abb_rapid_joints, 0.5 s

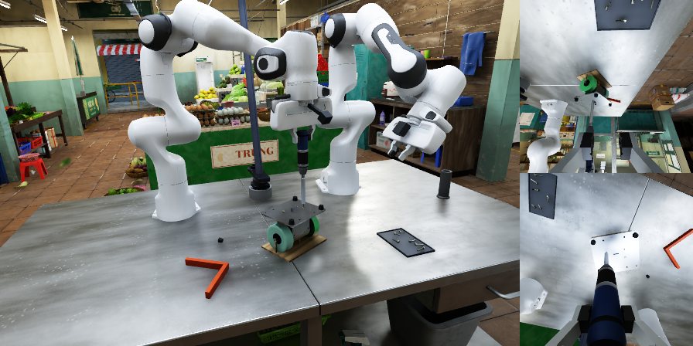R joints 6 -4 40 121 3 62 26, 428 28 341, 0 1 -100, 31 -95 0, 31. L joints 7 -12 -12 144 42 60 60, 490 302 275, 0 -62 -79, 100 0 -1, 27. Camera 1300 -319 541, -92 23 -31, 25 97 -5
T_ROB_R: MoveAbsJ [6.0,-3.7,39.8,120.7,2.8,61.7,26.4], vmax, fine, tool0;
T_ROB_R: g_MoveTo 31.3;
T_ROB_L: MoveAbsJ [7.4,-12.2,-12.3,143.6,42.3,60.2,60.0], vmax, fine, tool0;
T_ROB_L: g_MoveTo 27.1;

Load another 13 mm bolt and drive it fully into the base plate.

T_ROB_R: MoveAbsJ [6.0,-3.4,39.8,121.1,2.6,61.0,26.6], vmax, fine, tool0;
T_ROB_R: g_MoveTo 0.0;
